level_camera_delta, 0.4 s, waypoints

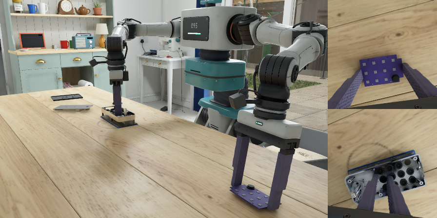R -177 314 1141, 1 100 0, -12 0 99, 22. L 193 337 581, -12 99 -7, -51 0 86, 94. Base. Camera 1112, 0 26 97, 100 0 0

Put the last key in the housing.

R501473503502507492491 L490459511500510510490 B500500500
